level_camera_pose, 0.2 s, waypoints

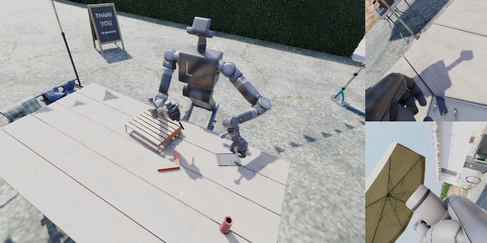R 28 623 870, 86 -51 6, -1 -12 -99, 0, tips 36 66 101, 20 35 72, 5 33 72, -9 29 68, -21 28 67. L 380 897 756, 0 100 1, -73 0 68, 9, tips 18 -30 107, 18 -64 108, 6 -44 74, -10 -41 66, -22 -39 60. Base. Camera 948, 3 65 76, 100 -5 0
R507656468586449506499488401000t500500500i500500500m500500500r500500500l500500500 L595724439500600501427500568009t500500500i500500500m500500500r500500500l500500500 B500500500

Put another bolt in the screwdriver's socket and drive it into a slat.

R507656468586450506500488401000t497506497i502510482m500508483r498514482l500511479 L594725439500600501427499569008r500501500
